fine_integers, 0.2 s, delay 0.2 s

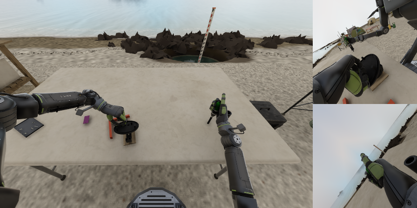R 547 -286 168, 69 70 18, 68 -71 18, 0, tips 66 95 80, 22 45 81, 5 36 71, -11 33 68, -29 47 75. L 444 187 79, -27 -30 -92, 7 94 -33, 0, tips 18 -36 106, 19 -54 108, 7 -45 63, -10 -43 56, -22 -42 51. Base. Head 0 45. Camera 104 0 590, 71 0 -71, 0 -100 0
54686,-28592,16823,-15488,-8309,-20145,0,6575,9474,7985,2162,4458,8093,498,3552,7088,-1097,3281,6792,-2894,4695,7539,44374,18747,7939,-1598,-28415,4633,0,1809,-3552,10623,1918,-5421,10790,656,-4470,6280,-977,-4262,5550,-2186,-4174,5062,0,0,0,6,7860

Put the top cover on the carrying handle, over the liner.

54696,-28582,16852,-15525,-8330,-20116,0,6397,9552,8013,2165,4460,7918,480,3644,6925,-1120,3378,6652,-2895,4763,7551,44439,18740,7661,-1535,-28799,4806,0,1863,-4060,10397,1999,-4897,10536,656,-4451,6257,-1004,-4196,5611,-2149,-4175,5059,8,-15,-2,8,7861
